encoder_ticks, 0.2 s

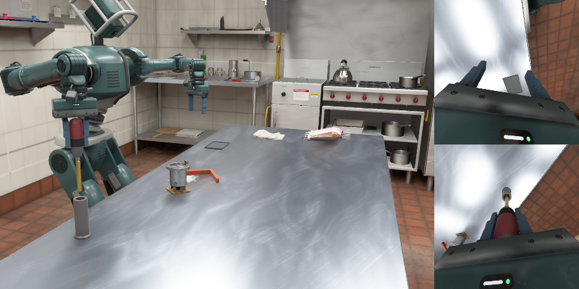R joints 77 86 -64 71 -96 100 -152, 372 -641 276, 2 -3 -100, -70 -72 1, 36. L joints 92 72 -89 126 -88 92 -66, 360 292 229, -1 0 -100, -87 49 1, 84. Torso joints 410. Base. Camera 1095 -1598 553, -31 92 -24, 95 32 1
2919,3023,1325,2853,953,3191,318,36,3090,2871,1033,3476,1043,3094,1299,84,410,0,0,2048

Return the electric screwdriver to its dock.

2912,3025,1321,2858,957,3181,322,0,3090,2872,1033,3476,1043,3094,1299,84,410,0,0,2048
